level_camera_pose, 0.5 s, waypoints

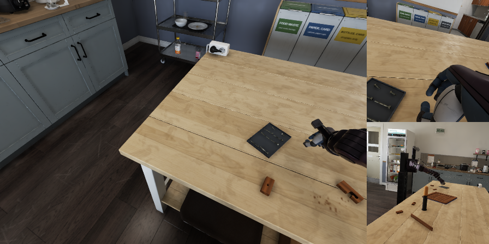R 414 474 356, -24 90 36, 81 -2 58, 5, tips 14 27 90, 15 51 92, 5 36 62, -8 34 55, -17 32 50. Base. Head 16 47. Camera 1298, 0 73 68, 100 0 0
R604619339476590536581498558005t500500500i500500500m500500500r500500500l500500500 B500500500 E500500

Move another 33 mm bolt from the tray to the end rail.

R604619339476590536581498559005t500500501 B488527546
